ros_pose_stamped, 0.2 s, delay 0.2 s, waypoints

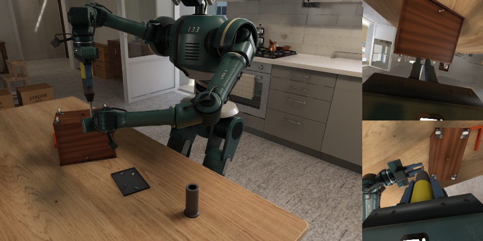R 499 -80 347, 1 -1 -100, -18 -98 1, 37. L 503 -69 190, -17 -91 -37, 98 -18 -1, 12. Base. Camera 886 822 577, -63 -68 -38, -74 68 1
right_pose: {position: {x: 0.4991, y: -0.0799, z: 0.3473}, orientation: {x: 0.996, y: -0.088, z: 0.003, w: 0.003}}
right_gripper: {position: 0.0372}
left_pose: {position: {x: 0.5026, y: -0.0687, z: 0.1896}, orientation: {x: 0.635, y: 0.531, z: -0.432, w: 0.357}}
left_gripper: {position: 0.0124}
base: {forward: 0.0000, left: 0.0000, turn_left: 0.000}

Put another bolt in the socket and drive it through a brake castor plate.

right_pose: {position: {x: 0.4940, y: -0.0852, z: 0.3738}, orientation: {x: 0.996, y: -0.088, z: -0.004, w: 0.004}}
right_gripper: {position: 0.0009}
left_pose: {position: {x: 0.5060, y: -0.0414, z: 0.1917}, orientation: {x: 0.659, y: 0.536, z: -0.401, w: 0.343}}
left_gripper: {position: 0.0123}
base: {forward: -0.0002, left: 0.0000, turn_left: 0.000}
